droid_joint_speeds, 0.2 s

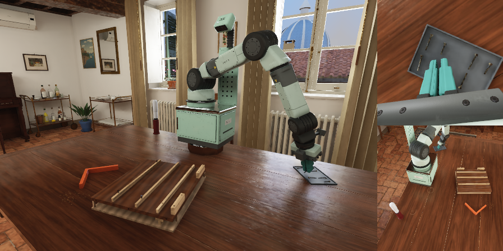R joints -69 64 13 94 33 23 68, 15 498 26, -38 15 -91, 40 92 -1, 6. Camera 928 534 406, -80 -55 -24, -57 82 -1

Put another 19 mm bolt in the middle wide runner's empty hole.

[0.00, 0.03, 0.01, -0.01, 0.00, -0.02, -0.01, 0.93]
